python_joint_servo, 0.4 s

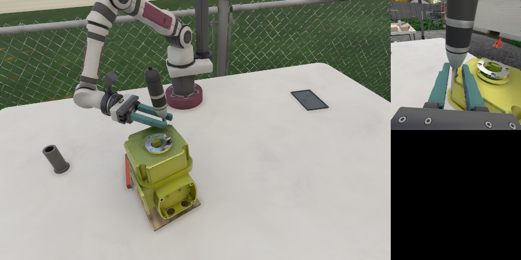R joints 49 49 99 35 111 -3, 407 -115 207, 53 84 -14, 84 -54 -5, 24. Camera 866 -125 561, -74 15 -65, 22 97 -4
arm.servo_j([0.850, 0.857, 1.728, 0.613, 1.943, -0.053])
arm.gripper.move(0.024)

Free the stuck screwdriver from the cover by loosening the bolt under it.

arm.servo_j([0.878, 0.733, 2.030, 0.945, 1.733, -0.101])
